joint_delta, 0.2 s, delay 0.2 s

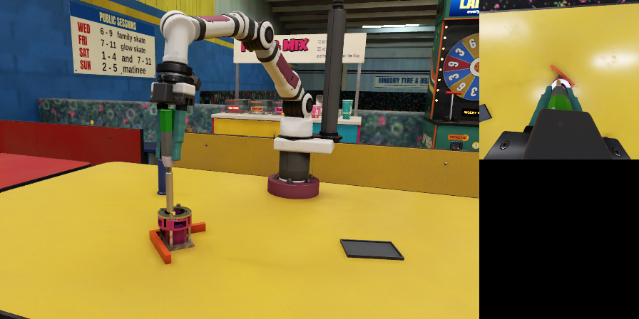R joints 17 47 53 -23 85 -33, 531 -162 208, 14 -2 -99, -16 -99 0, 28. Camera 1145 196 340, -93 -31 -20, -32 95 2

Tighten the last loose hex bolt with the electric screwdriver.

R509445580510469503472
